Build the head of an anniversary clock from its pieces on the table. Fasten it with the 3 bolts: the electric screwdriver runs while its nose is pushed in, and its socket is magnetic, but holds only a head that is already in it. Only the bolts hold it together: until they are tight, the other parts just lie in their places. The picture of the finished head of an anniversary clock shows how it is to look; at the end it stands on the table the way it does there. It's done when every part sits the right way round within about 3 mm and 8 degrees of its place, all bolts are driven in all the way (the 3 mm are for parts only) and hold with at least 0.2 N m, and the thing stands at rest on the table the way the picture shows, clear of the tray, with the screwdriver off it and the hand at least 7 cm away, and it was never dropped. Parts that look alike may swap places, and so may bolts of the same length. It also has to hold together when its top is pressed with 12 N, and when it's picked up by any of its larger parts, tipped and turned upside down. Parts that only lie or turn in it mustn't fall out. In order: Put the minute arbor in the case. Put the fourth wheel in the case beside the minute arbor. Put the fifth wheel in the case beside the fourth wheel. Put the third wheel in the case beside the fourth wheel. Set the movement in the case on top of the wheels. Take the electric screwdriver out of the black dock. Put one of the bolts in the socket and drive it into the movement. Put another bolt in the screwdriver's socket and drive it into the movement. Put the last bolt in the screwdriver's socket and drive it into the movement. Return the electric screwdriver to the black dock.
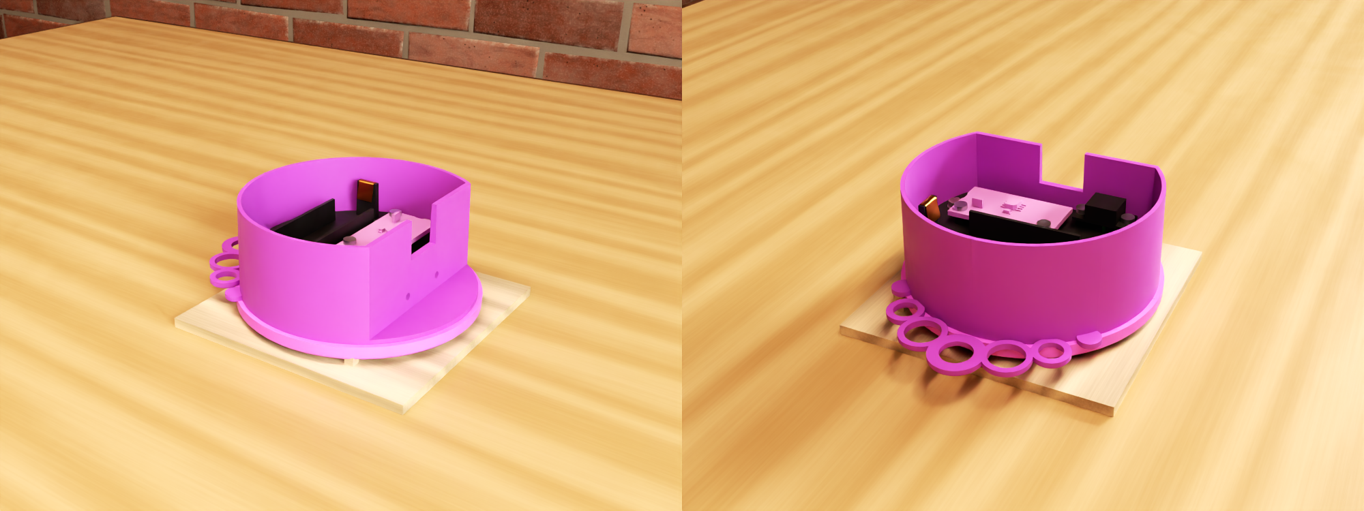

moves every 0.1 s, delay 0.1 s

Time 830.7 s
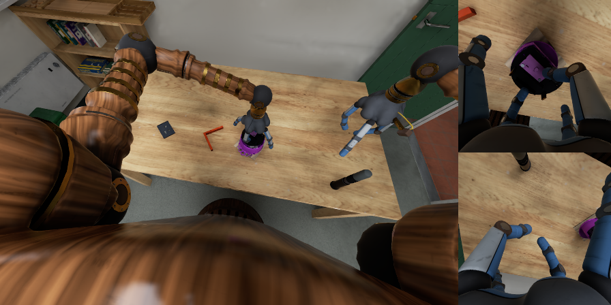C564 R626630337499600500420499559024t500478679i646500657m500522679r354500657e672559243 L531673358503600504561495579048t500535678i616500677m500467677r384500677e430571366

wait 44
L500500499501500500500
L500503498
L500505497
L499505498
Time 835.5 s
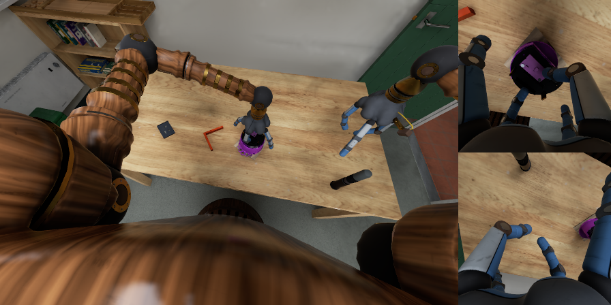C564 R626630337499600500420499559024t500478679i646500657m500522679r354500657e672559243 L531674358503600505562494579048t500535678i616500677m500467677r384500677e431572366

L499505499501500500500
L499505499
L499505498
L498504498
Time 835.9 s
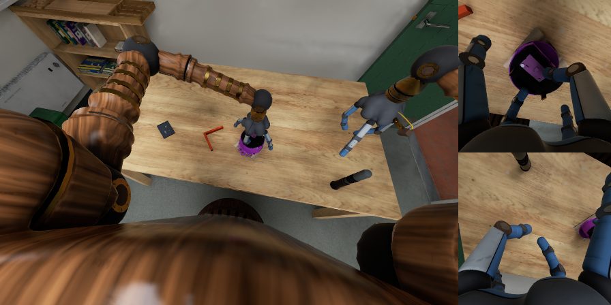C564 R626630337499600500420499559024t500478679i646500657m500522679r354500657e672559243 L531677358502600506561494579048t500535678i616500677m500467677r384500677e431573366

L498503498
L498503498
L498504498
L499505499499500501500
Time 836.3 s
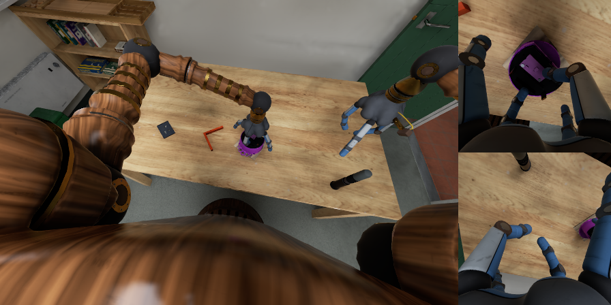C564 R626630337499600500420499559024t500478679i646500657m500522679r354500657e672559243 L531679357503600506561494579048t500535678i616500677m500467677r384500677e431575366

L500506500497500502500
L501507501495500504500
L501508502493500505500
L501508501494500504500
